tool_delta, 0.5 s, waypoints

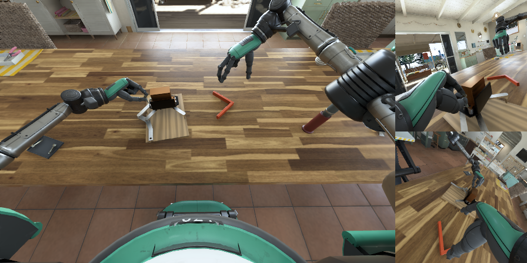R 147 318 461, -1 99 -11, -98 -3 -19, 96, tips 15 -10 124, 23 103 125, 7 104 125, -10 40 66, -21 39 60. L -226 387 430, 66 72 22, -33 54 -78, 0, tips 15 -36 124, 16 -57 126, 7 -45 63, -10 -42 56, -22 -41 51. Base. Head -1 49. Camera 507, 0 84 54, 100 0 0

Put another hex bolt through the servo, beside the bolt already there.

R500500500t500499499i500503500m500500500r500500499l500500500 L507496506513482478499t500490497i502510496m500500500r500500500l501501501
